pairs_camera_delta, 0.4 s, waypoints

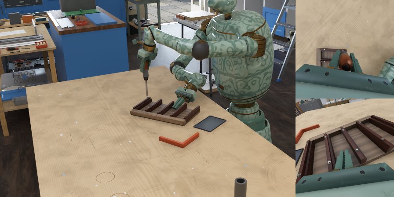R 148 45 2030, -61 69 -39, -70 -23 68, 3. L -17 -159 2067, -17 82 55, 65 -32 69, 30. Base. Camera 1598, -6 -92 -38

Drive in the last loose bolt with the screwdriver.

R: position x=+0 y=+4 z=+2 rotation rx=+0.5 ry=+0.2 rz=-0.5 grip=+3 | L: position x=+1 y=+7 z=+2 grip=-10 | base forward=+0 left=+0 turn_left=+0.0
